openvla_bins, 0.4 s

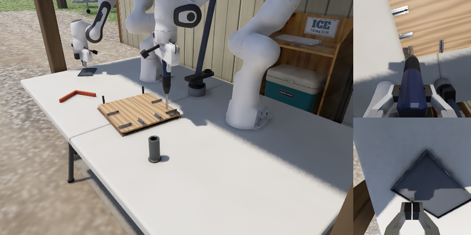R -627 -362 1780, 0 88 48, 70 34 -62, 2. L -43 -213 1108, -1 88 48, -38 -45 81, 33. Camera 587, 0 -88 -48

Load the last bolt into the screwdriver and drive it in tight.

129 126 123 130 131 128 0 127 131 129 128 128 128 0
